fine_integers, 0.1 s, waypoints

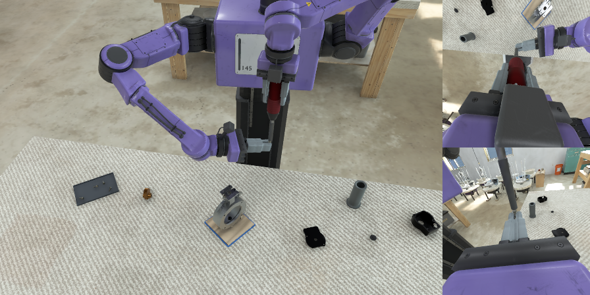R 384 19 251, -26 95 -17, 97 26 0, 3. L 382 29 430, 1 0 -100, -17 -98 0, 35. Camera 1136 -5 1008, -69 -10 -72, -12 99 -3
38403,1889,25082,-11180,-14590,-9424,255,38175,2936,42967,-31289,2757,-153,3523

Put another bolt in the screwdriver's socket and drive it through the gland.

38353,1856,25074,-11136,-14635,-9484,11,38099,2948,43024,-31347,2730,-121,2524
